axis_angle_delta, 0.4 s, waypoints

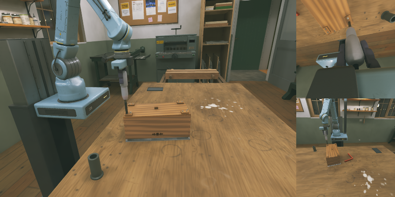R 413 -101 308, 0 0 -100, 0 -100 0, 34. Base. Camera 664 -782 479, -20 91 -35, 98 20 -5

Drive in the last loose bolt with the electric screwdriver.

position: 1.9 0.2 3.2; rotation: 0.17 -0.57 -0.81 0.1; gripper: 0.0
